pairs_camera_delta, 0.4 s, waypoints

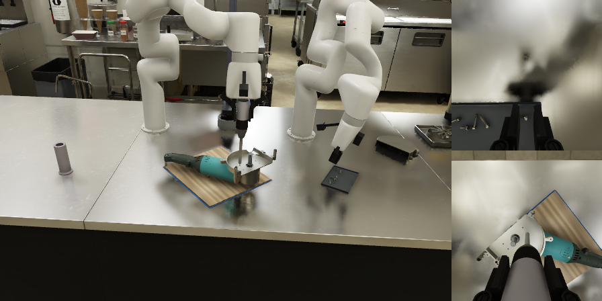R 51 -113 1039, -2 95 31, -100 -4 4, 38. L 406 19 1264, -20 80 57, 55 -39 74, 15. Camera 674, 3 -88 -48

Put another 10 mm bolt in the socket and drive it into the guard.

R: position x=+0 y=+4 z=+2 grip=-38 | L: position x=+0 y=+0 z=+0
